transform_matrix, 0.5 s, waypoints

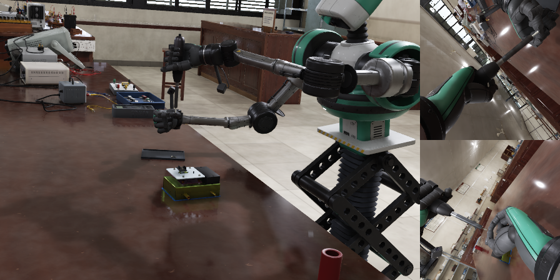R 590 -148 174, -21 95 24, 98 22 1, 0, tips 17 41 106, 19 51 107, 7 44 64, -10 43 57, -22 41 52. L 654 -153 335, 99 -8 -11, 10 98 15, 0, tips 35 -64 103, 20 -39 66, 6 -38 66, -9 -34 62, -22 -32 59. Base. Camera 1105 1400 540, -37 -89 -26, -93 36 8
right matrix: 0.046 0.977 -0.210 0.590 -0.233 0.215 0.948 -0.148 0.971 0.005 0.238 0.174; gripper: 0.000; thumb: 0.017 0.041 0.106; index: 0.019 0.051 0.107; middle: 0.007 0.044 0.064; ring: -0.010 0.043 0.057; little: -0.022 0.041 0.052
left matrix: -0.091 0.101 0.991 0.654 0.162 0.983 -0.085 -0.153 -0.983 0.153 -0.105 0.335; gripper: 0.000; thumb: 0.035 -0.064 0.103; index: 0.020 -0.039 0.066; middle: 0.006 -0.038 0.066; ring: -0.009 -0.034 0.062; little: -0.022 -0.032 0.059
base: 0.000 0.000 0.000

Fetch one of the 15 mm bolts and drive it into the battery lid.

right matrix: 0.078 0.986 -0.150 0.596 -0.207 0.163 0.965 -0.179 0.975 -0.044 0.217 0.155; gripper: 0.005; thumb: 0.017 0.032 0.106; index: 0.018 0.062 0.108; middle: 0.006 0.043 0.073; ring: -0.010 0.041 0.062; little: -0.022 0.040 0.056
left matrix: -0.096 0.101 0.990 0.649 0.160 0.983 -0.085 -0.125 -0.982 0.151 -0.111 0.343; thumb: 0.034 -0.065 0.102; index: 0.020 -0.045 0.057; middle: 0.005 -0.045 0.059; ring: -0.011 -0.042 0.055; little: -0.022 -0.041 0.047
